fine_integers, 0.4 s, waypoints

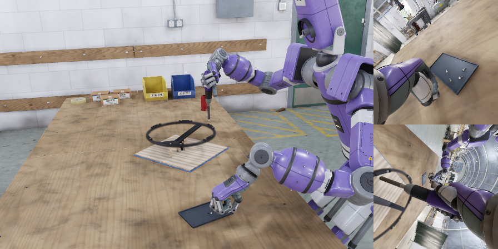R 508 -335 285, 87 30 -40, -35 93 -6, 0, tips 66 95 79, 21 39 85, 4 30 71, -11 25 54. L 543 272 24, 0 0 -100, -100 1 0, 0, tips 17 -41 106, 19 -50 107, 7 -45 63, -10 -43 56. Base. Camera 775 1213 646, -13 -94 -32, -99 15 -4
50801,-33520,28477,-3955,19458,1748,0,6573,9528,7916,2130,3870,8468,450,3047,7135,-1134,2498,5359,54330,27210,2367,-22083,22266,-2,0,1739,-4058,10617,1934,-5035,10730,675,-4455,6301,-1022,-4255,5593,0,0,0

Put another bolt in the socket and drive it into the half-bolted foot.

50783,-33623,28063,-3957,19543,1729,0,6400,9566,7976,2102,3804,7797,483,3271,6288,-1095,2881,5061,54323,27211,2409,-22062,22270,9,6,1921,-5157,9903,2207,-3965,10008,673,-4441,6335,-1018,-4213,5627,-3,3,-1
